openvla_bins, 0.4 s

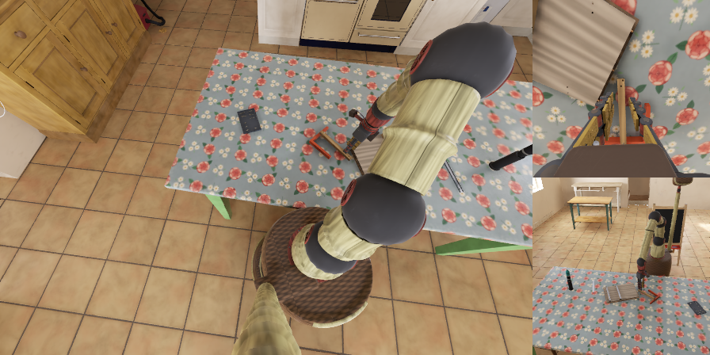R 383 -139 948, -6 34 94, -73 63 -27, 31. Base. Camera 1644, 0 -40 -91

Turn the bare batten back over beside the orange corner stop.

126 133 143 127 128 128 54 128 128 128
